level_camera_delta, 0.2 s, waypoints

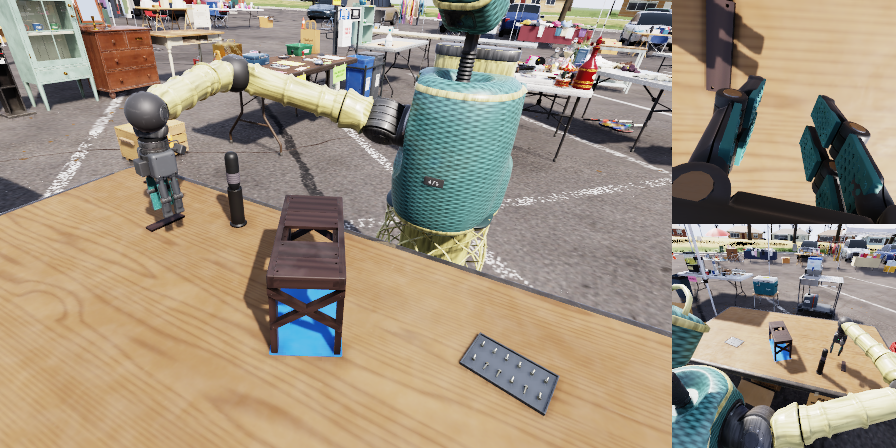R -405 463 806, 0 100 0, 75 0 -66, 44. Base. Camera 564, 3 53 85, 100 -5 0

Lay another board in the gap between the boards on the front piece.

R468521529500493500500
